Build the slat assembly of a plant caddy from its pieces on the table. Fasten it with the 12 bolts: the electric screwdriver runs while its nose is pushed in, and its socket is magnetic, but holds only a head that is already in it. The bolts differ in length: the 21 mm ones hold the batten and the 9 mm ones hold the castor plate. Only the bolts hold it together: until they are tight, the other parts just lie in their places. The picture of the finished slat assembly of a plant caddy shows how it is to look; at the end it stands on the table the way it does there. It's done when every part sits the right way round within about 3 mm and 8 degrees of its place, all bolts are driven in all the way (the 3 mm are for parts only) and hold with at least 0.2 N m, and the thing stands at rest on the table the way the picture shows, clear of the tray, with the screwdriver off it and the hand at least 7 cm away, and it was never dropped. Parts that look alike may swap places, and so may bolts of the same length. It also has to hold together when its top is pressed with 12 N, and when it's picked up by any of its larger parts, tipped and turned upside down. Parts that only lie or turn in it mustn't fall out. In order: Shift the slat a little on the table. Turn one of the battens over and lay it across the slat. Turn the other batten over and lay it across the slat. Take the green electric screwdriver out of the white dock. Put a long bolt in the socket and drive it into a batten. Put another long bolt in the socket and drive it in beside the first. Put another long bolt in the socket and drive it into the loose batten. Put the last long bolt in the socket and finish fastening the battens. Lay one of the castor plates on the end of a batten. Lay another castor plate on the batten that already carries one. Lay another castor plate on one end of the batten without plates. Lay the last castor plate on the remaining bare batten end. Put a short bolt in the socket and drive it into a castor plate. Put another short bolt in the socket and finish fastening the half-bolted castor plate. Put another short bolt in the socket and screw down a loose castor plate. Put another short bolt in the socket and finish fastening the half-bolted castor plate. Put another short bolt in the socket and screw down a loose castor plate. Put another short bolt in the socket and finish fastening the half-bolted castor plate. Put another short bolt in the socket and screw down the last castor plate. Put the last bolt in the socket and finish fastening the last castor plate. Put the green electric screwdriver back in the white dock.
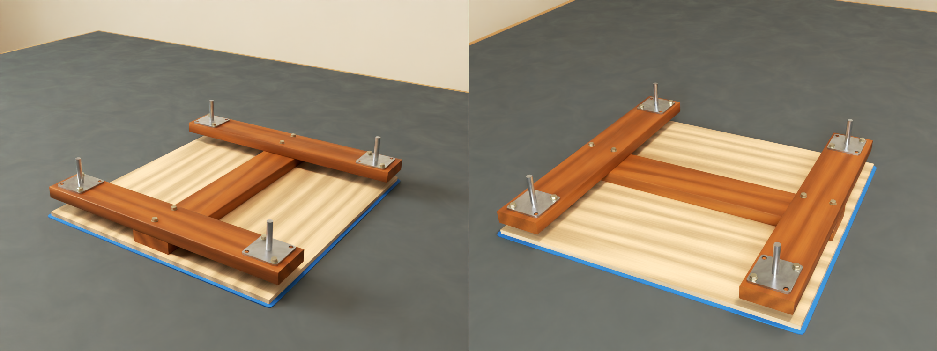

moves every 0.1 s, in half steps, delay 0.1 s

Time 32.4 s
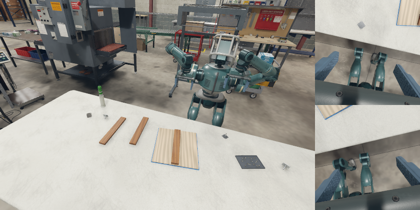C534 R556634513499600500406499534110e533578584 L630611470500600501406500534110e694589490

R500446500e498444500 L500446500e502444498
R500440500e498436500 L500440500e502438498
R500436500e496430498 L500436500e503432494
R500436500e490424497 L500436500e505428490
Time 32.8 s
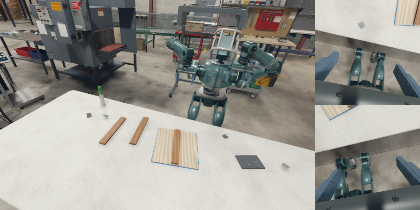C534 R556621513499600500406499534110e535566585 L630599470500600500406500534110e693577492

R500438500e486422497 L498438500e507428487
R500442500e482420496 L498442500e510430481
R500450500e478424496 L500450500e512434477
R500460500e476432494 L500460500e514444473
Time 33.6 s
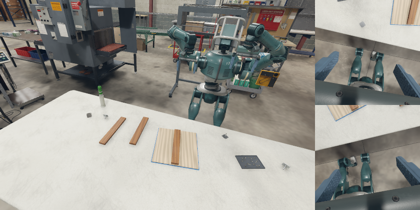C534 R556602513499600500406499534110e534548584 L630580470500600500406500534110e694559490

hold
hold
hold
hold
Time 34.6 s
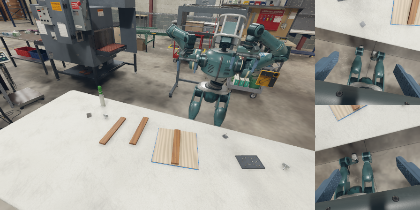C534 R557602512504600497407504537110e532549586 L630580470500600501406500534110e694559490

R517496493486516477500
R519490490484520471500e485514531
R519484488483522464500
R523478486479526458500e479524538
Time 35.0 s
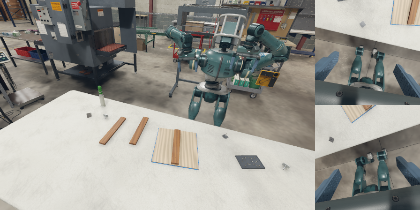C534 R561601511523596485416527548110e528552593 L630580470500600501406500534110e694559490

R524472482480530454500e478526544
R522462480478532448500e476534544
R518452477479536442500e474542546 L500500500
R512440477480538434500e474548546
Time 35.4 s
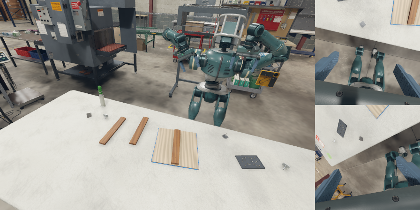C534 R566593506549578462446562557110e523560602 L630580470500600501406500534110e694559490

R506430476480538428500
R494424477483540422500e475562540
R480420478487540415500
R463418481490538411500e477574532
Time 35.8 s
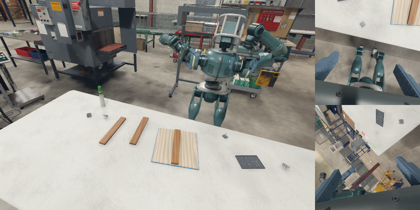C534 R565577501567536435508584554110e517573611 L630580470500600501406500534110e694559490

R447422485492536405500
R435432488499534400500e480586520
R425446488503530394500
R419460489505524392500
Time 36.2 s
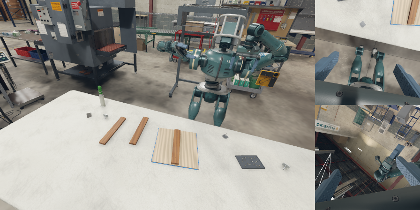C534 R553561498554486417576551540110e513592616 L630580470500600501406500534110e694559490

R417478489509518390500
R423492487513512391500
R435504484513506391500e495588461
R452514480515498393500e497590446
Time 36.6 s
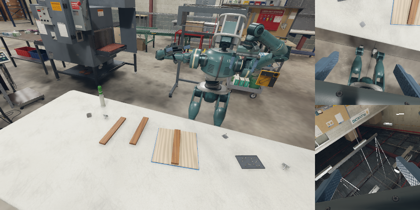C534 R535558495519462409591472531110e511612611 L630580471500600501406500534110e694559490

R470520475517492397500
R493524469519486399500
R519528463522482402500
R546540452530476402500
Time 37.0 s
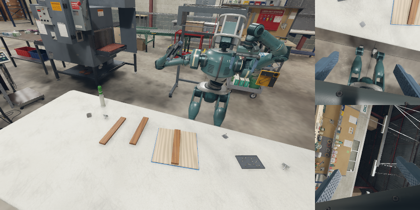C534 R532564488497472404530408526110e512627593 L630580470500600501406500534110e694559490

R570562436541470401500
R589588421553470400500e526516384
R599610416564474407500e529504394
R599630418569484416500e528494410
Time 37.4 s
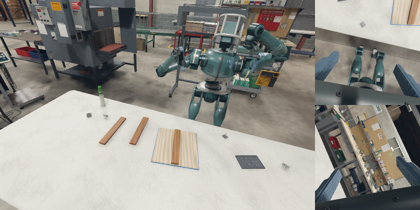C534 R549579474508504400462408493110e517631568 L630580470500600500406500534110e694559490

R592644428573494426500e528492426
R584650439574502438500e528492436
R576648456573510448500e527490444
R569646472572516458500e528488450
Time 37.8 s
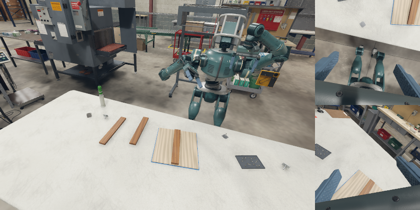C534 R569610459525547416424456453110e523629553 L630580470500600501406500534110e694559490

R561638485569522466500e528486454
R552628498564526475500e528486456
R544618506560530483500e528486458
R535606513555532489500e527484462
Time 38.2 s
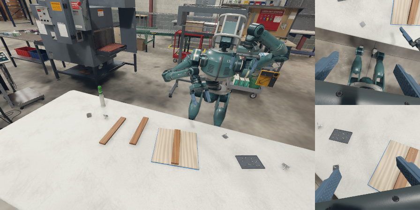C534 R583640457528578444410501457110e530626543 L630580470500600501406500534110e694559490

R525594518551532494500e527484466
R514582521546532500500e525484468
R508574523540532505500e525486470
R502564522535532509500e524486474
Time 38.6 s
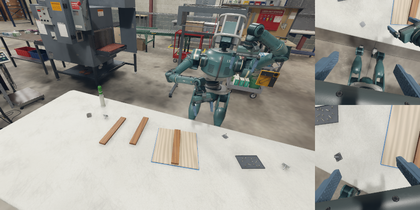C534 R588660461519594471402515484110e535623536 L630580470500600501406500534110e694559490

R498552520529530509500e522486478
R494544518525528510500e518488481
R491536515521524510500e517488483
R491528513517522510500
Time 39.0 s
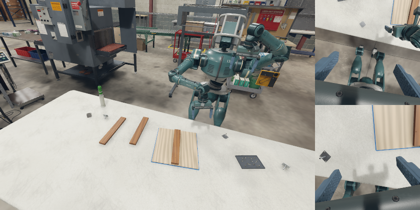C534 R587672465507599490401509510110e540620532 L630580470500600501406500534110e694559490

R491522513513518509500e511490489
R493518509509514509500
R494510505507510507500
R496506504506506503500
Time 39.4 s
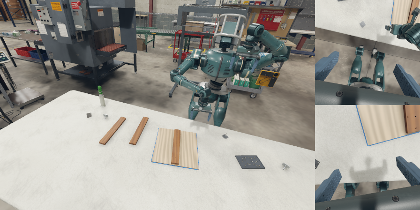C534 R585676467500600498403500523110e542619530 L630580470500600501406500534110e694559490

R498504502
hold
hold
hold
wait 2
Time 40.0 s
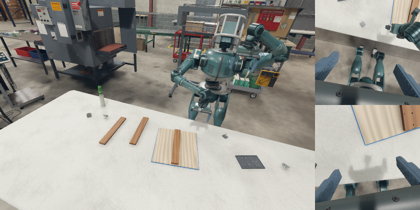C534 R585677467500600500403500525110e542619530 L630580470500600501406500534110e694559490

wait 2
L496502502502498502500
L490506503504496504500
L484510505505492508500
L475514508507488513500e504504498
Re500492498 L469518511511484515500
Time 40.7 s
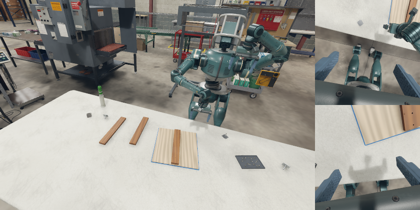C534 R585677467500600500403499525110e542619530 L627582472494600504404493528110e694560489

L463518515517480517500e504508494
L458520519520476520500
L452520522524472522500e509512493
L446518525530468523500
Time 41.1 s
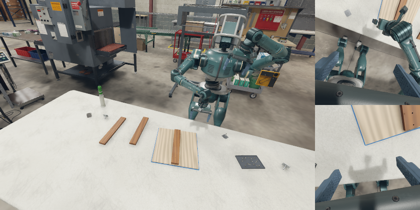C534 R585677467500600500403500525110e542618529 L619586475480597515403478512110e695562488

L443514527536462523500e509514491
L439510529542458524500e513514493
L439504529548454522500
L438500525556448521500e513520489
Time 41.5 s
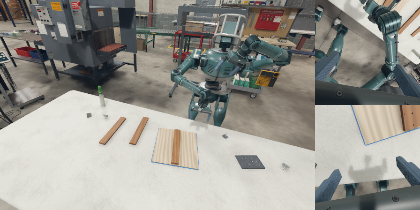C534 R585677467500600500403500525110e542619530 L605589482457584532410464474110e697566485

L436494519565444520500
L439488511573440516500e515522491
L442484499581438513500
L445482483590436510500e515522489
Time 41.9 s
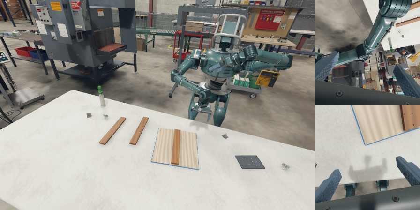C534 R585677467500600500403499525110e542619529 L591587485430557544438482424110e700571483

L451486468596436506500
L458492450602434503500
L468504433608432501500e517526493
L479518418610432499500
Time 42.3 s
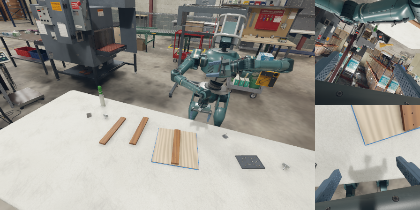C534 R585677467500600500403500525110e542619529 L581584476408523532482547414110e703576481

L492536407612432500500
L507560398616430500500
L521584397614428500500
L539606401612426500500
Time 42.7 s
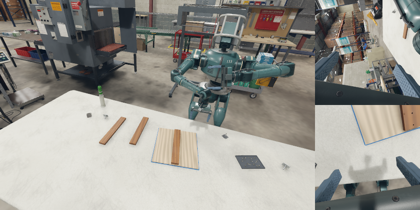C534 R585677467500600500403500525110e542619529 L581598452402513488514599495110e707582480

L554624410610424499500
L569636420606422501500e516528495
L582638429598418504500e514532495
L592628434588414507500
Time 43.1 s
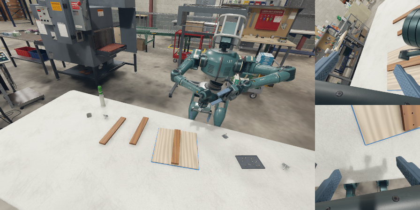C534 R585677467500600500403500525110e542618529 L594623435417534456496575566110e710589479

L599622440580412509500
L604618453571412510500
L607612469562416507500
L606598483556422499500
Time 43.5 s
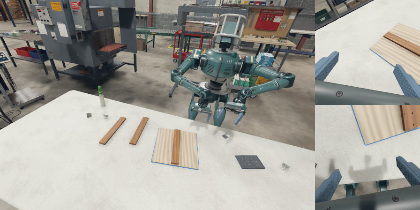C534 R585677467500600500403500525110e542619529 L616651424451562439440527576110e714601478

L599580492551432492500e502528500
L586564503549444488500e502530500
L575552516547456488500
L562542527545464490500e500522502
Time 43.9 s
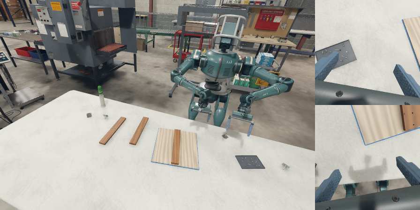C534 R585677467500600500403500525110e542619529 L637668424483586452411507545110e715606478

L553536535543470490500
L545530538541474491500e500520502
L533522537537480495500
L525514534530484497500
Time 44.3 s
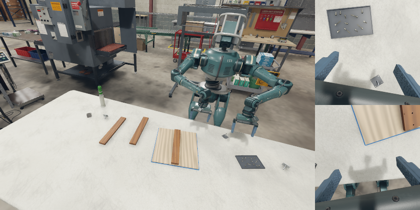C534 R585677467500600500403499525110e542618530 L648675432497598480403502525110e715611479

L522508530524488496500
L516506523520492496500e500512500
L511504517514494497500
L505500510508496499500
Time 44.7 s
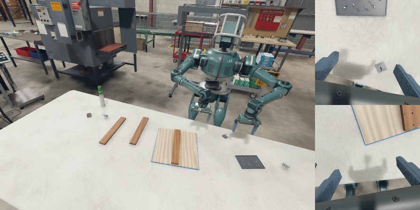C534 R585677467500600500403499525110e542619529 L653677438500600499401501516110e716613479

L502498504504498500500
hold
hold
hold
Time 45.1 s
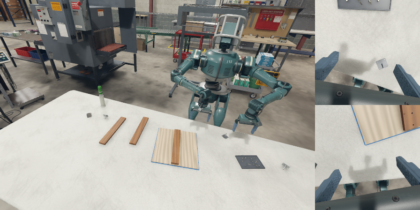C534 R585677467500600500403500525110e542619529 L653677439500600501401500516110e715613479

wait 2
B501499500
B502496500
R500500500 B503492500
B505489500
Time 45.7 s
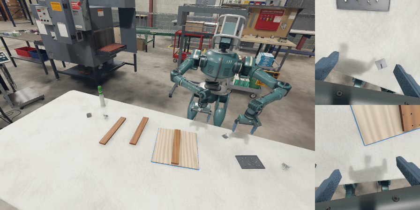C534 R583677467499600500403499525110e540619529 L651677439500600501401500516110e714613479

B507486500
B508483500
B509480500
B511478500
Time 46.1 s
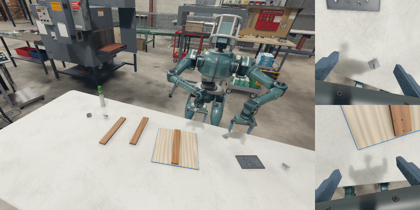C534 R575677467499600500403499525110e532619529 L643677438500600501401500516110e705613478

B512475500
B513473500
B514470500
B515468500
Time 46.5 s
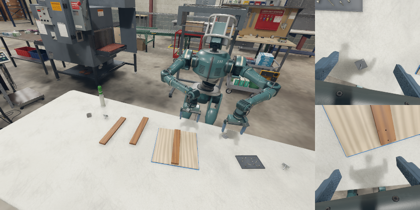C534 R562677465499600500403499525110e519619527 L630677437500600501401500516110e692613477

B516467500
B517465500
B517464500
B517463500
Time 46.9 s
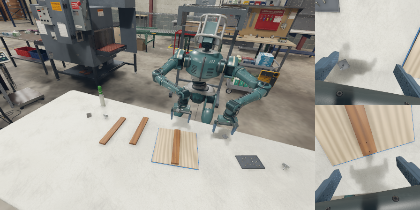C534 R542677463500600500403499525110e502619526 L610677435500600501401500516110e675613475

B518462500
B518462500
B518462500
B518462500
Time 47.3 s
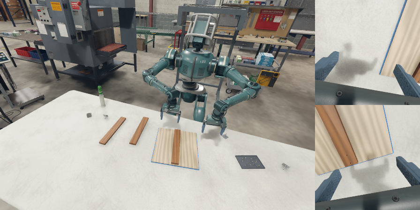C534 R526677462500600500403500525110e483619524 L594677433500600501401500516110e656613473

B518463500
B518464500
B517464500
B516465500
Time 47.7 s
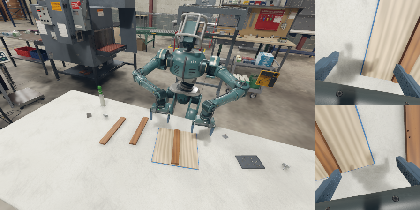C534 R508677460500600500403499525110e465619522 L576677432500600501401500516110e638613472

B515467500
B515469500
B514471500
B513474500
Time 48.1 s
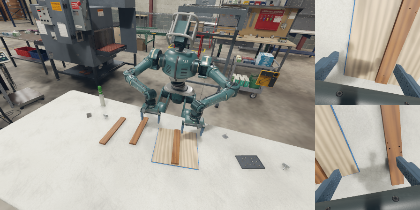C534 R492677459500600500403500525110e449619521 L560677430500600501401500516110e623613470

B511476500
B510479500
B509482500
B508484500
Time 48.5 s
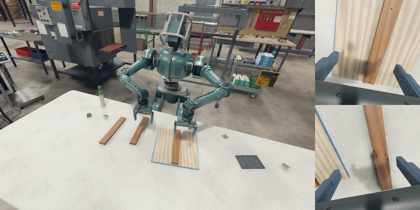C534 R481677458500600500403500525110e439619520 L549677429500600501401500516110e612613469

B506487500
B504490500
B503494500
hold
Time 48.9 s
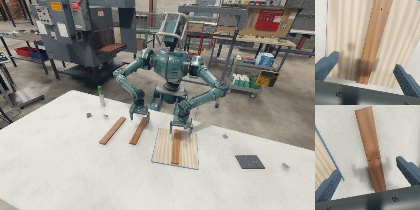C534 R476677457500600500403500525110e434619519 L544677429500600501401500516110e607613469

hold
hold
hold
hold
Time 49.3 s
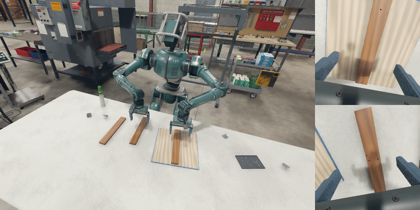C534 R477677457500600500403500525110e434619519 L545677429500600501401500516110e607613469

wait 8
L498500500500500500460
L494502499500500500460
L492506499500502500460
L496514500500502500464
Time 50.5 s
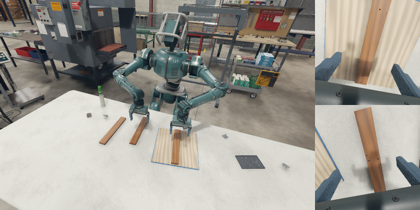C534 R477677457500600500403500525110e434619519 L543678429500600501401500516091e606614468

L500516500
L500510500
hold
hold
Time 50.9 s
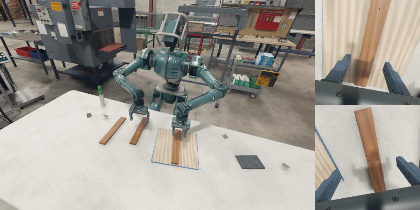C534 R477677457500600500403500525110e434619519 L543680429500600501401500516064e606615468

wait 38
L500504500
L498522500
L496544502
L496564506
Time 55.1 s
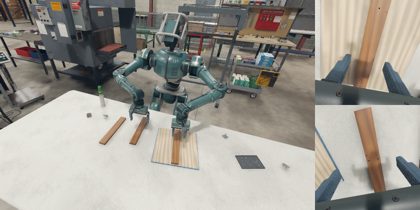C534 R477677457500600500403500525110e434619519 L543685429500600501401500516064e605617468

L496574506
L496572504
L496560500
L498546500e488514501
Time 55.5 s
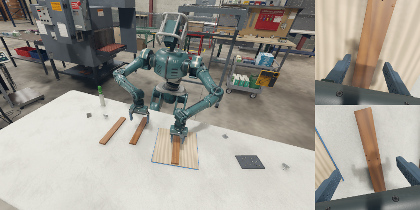C534 R477677457500600500403499525110e434619519 L542700430500600501401500516064e602624469

L500532500
L500514498
hold
hold
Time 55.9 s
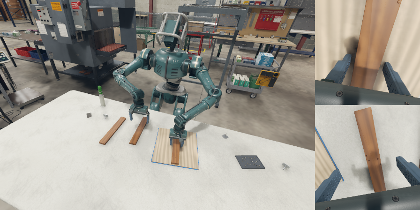C534 R477677457500600500403499525110e434619519 L542705430500600501401500516064e600625469

L500500500500498500460
L500500500500498500460
L500500500500500500460
L500500500500502500460
L498500500500500500460
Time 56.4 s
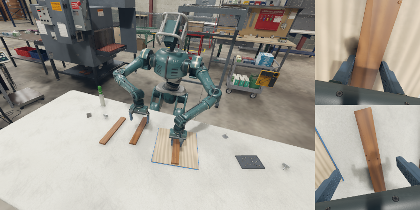C534 R477677457500600500403500525110e434619519 L542705430500600501401500516047e600626469

L498500500500500500490
L498500500500500500490
L498500500500500500490
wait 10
L498498500
L498488500
L500476502
L501468508500504500500
